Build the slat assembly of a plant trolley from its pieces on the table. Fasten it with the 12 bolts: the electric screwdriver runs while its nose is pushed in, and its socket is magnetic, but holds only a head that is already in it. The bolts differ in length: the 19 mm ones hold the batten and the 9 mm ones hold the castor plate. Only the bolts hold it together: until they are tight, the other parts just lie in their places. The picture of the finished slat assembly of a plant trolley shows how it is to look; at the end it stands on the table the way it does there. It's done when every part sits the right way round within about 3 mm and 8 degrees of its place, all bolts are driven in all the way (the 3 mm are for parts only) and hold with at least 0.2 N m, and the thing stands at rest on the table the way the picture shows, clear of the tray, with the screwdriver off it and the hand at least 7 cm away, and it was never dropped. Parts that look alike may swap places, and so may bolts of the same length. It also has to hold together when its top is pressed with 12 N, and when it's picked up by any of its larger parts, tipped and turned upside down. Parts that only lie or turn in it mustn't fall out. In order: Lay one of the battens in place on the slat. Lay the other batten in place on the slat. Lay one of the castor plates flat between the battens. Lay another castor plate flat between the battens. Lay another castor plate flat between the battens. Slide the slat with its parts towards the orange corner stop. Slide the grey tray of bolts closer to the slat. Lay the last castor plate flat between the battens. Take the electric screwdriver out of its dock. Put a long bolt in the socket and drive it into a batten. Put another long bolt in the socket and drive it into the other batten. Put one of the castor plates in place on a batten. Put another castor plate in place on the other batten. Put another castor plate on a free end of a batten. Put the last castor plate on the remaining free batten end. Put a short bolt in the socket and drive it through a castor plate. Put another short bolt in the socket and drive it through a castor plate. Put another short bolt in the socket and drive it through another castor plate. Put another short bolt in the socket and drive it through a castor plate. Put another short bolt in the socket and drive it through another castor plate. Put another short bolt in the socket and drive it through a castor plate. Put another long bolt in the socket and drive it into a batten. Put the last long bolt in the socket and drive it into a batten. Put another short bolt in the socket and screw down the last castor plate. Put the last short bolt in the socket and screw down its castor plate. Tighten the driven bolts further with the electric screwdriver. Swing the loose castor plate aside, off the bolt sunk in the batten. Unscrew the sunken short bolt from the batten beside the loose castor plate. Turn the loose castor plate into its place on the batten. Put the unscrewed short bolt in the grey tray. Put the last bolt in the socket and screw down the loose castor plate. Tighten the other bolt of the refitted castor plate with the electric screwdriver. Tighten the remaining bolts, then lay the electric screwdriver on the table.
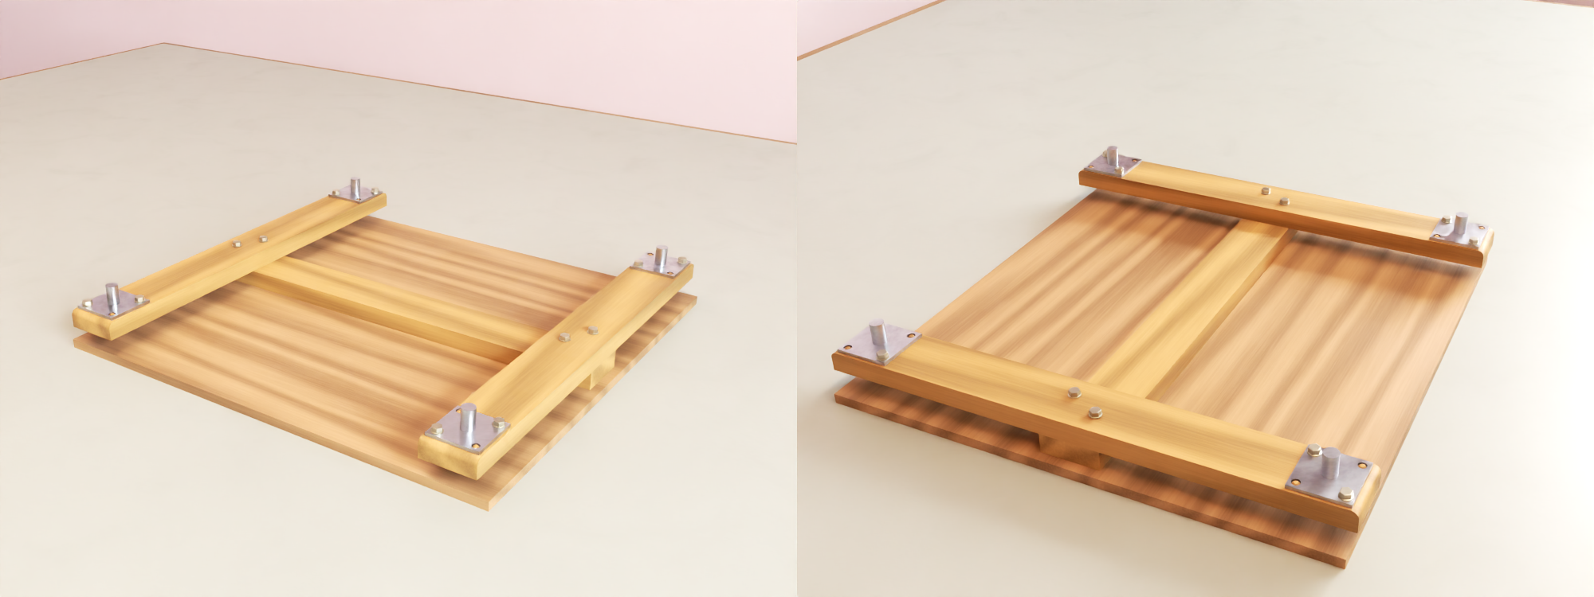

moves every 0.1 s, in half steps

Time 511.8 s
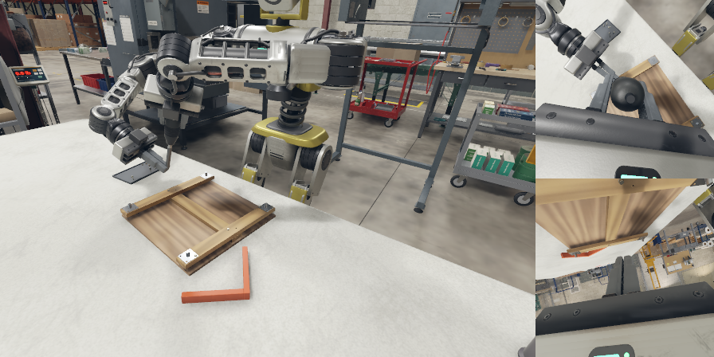C530 R435592421581552472537491592001e399541504 L446557415471574561596525515036e534517385

hold
hold
hold
L500500500
hold
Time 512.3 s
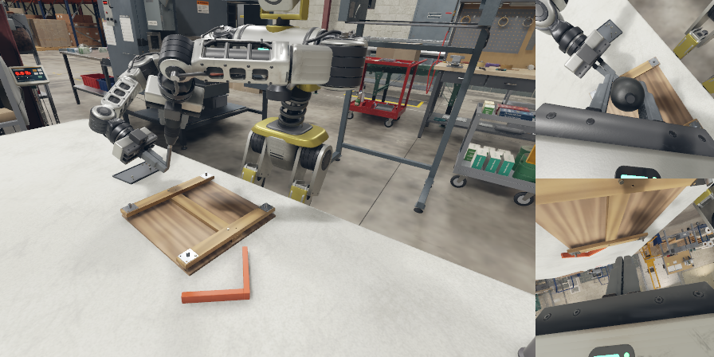C530 R435592421581552472537491592001e399541504 L446557415470574561595525518036e534517385

hold
hold
hold
hold
hold
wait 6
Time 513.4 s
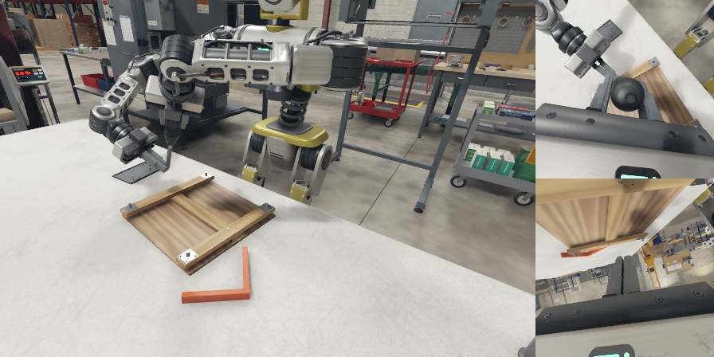C530 R436592421581552472537491592001e399541504 L446558415469573561595525518036e535517385

hold
hold
hold
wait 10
R502500501500500500514
R502500501500500500511
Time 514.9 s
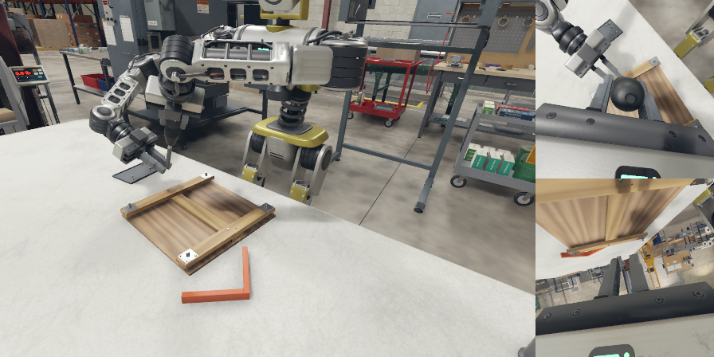C530 R436592421581552472537491592014e399541504 L446558415469574560595525518036e535517385

hold
hold
R497500501
R492496502 L500496500
R485494509499498502500 L500494500
R476494520493494507500
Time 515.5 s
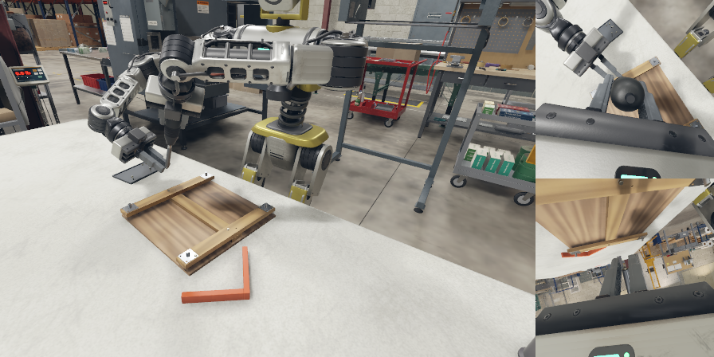C530 R434592422581553473537492593013e398541505 L446557415469574560595525518036e535517385

R470496533488488516500 L502498497498498499500
R467500546481480526500 L504502486499496497500
R466506554477472537500 L508506468499492494500
R467512562474466543500 L514510443497484489500
R466518566473462544500 L518514422495478485500
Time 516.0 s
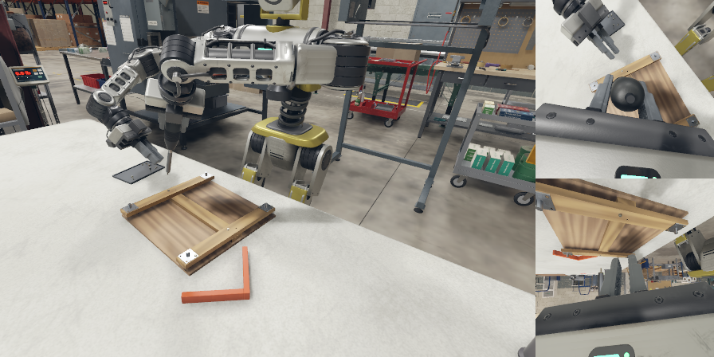C530 R427592432571566477520513597013e395536516 L447558410469575558595522522036e536517385

R467520569474458545500e491472553 L519520408493472484500
R470520568477456545503 L519524404493470481500e506490499
R471522569481454542500 L522522400493470481500
R471526569484452542496 L522520400493472481500
R469530570488450542500 L522526400493472481500
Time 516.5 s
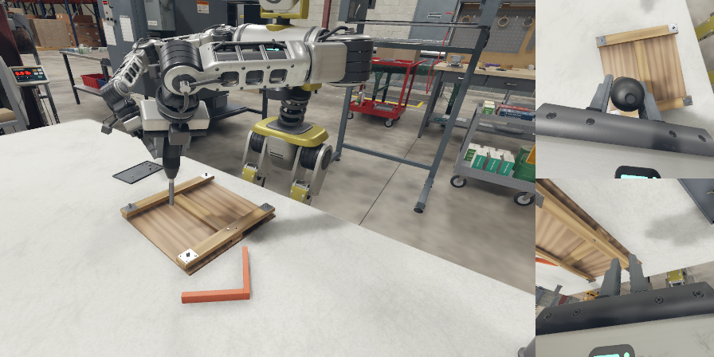C530 R418598453545588485467532589012e394529530 L452565382469584544588508547036e537515385

R469532570491448541500 L519526408493472481500
R469534573495446539500 L517528423493476484500
R469536573497446538500 L511528444495484490500
R468534572500446535500 L506530468497490493500
R468534563502448532500 L501526487
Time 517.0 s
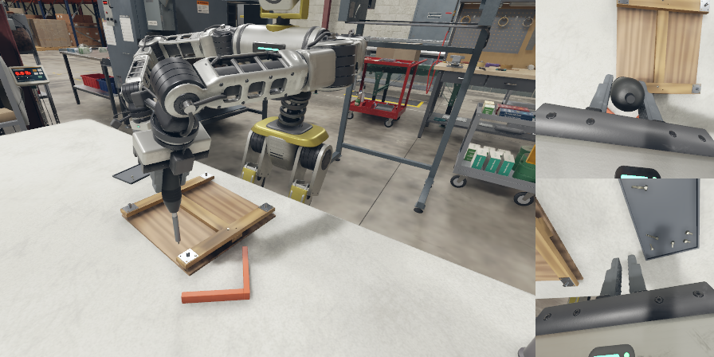C530 R409607471516599495420516558012e396527541 L456572365473590534578500562036e530518387

R473536551504458528500 L500518496
R480536540503468521500 L499508497
R490536524503480511500 L500502500
R496532514501490506500
R500522504 L500498500
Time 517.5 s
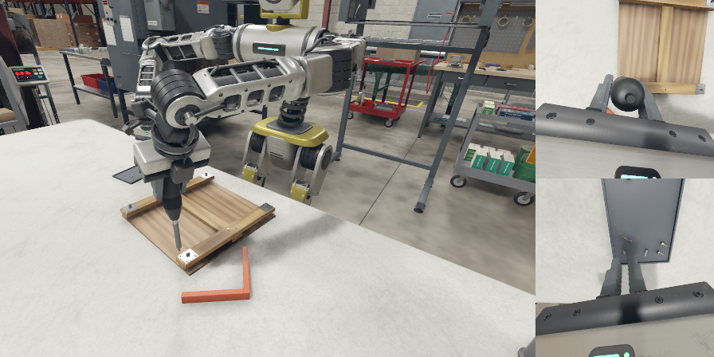C530 R405617481501600500406501535012e397529544 L456575364473590534578500563036e530519387

R500512500
hold
hold
hold
hold
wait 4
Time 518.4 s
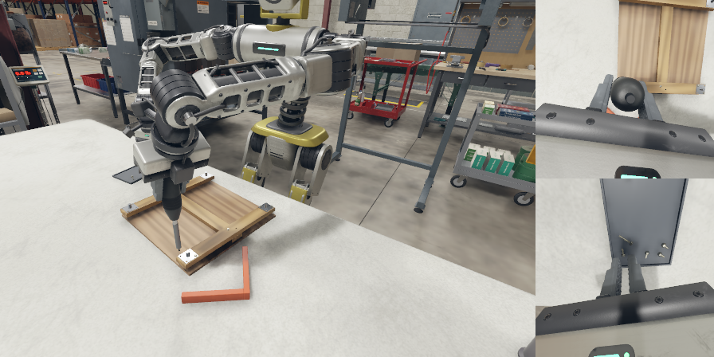C530 R405618481500600500406500535012e397529544 L456575364473590534578500563036e529519387

hold
hold
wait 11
R500502500
R500508500 L500506500
R500514500 L500516500
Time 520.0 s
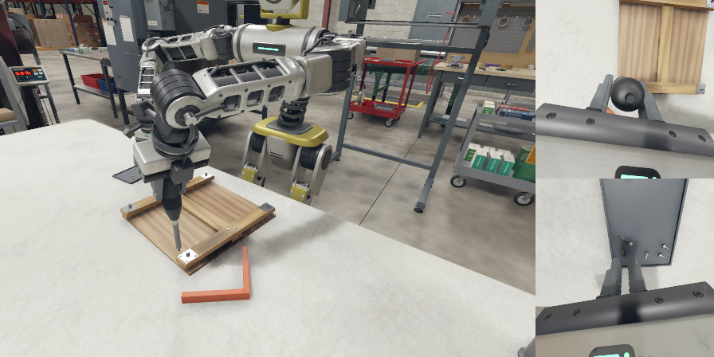C530 R405619481500600500406500535012e397529544 L456575364473590534578500563036e529520387

R500514500 L500516500
R500510500 L500510500
R499506502 L500504500
R499504502 L500504500
R500502500 L499502502
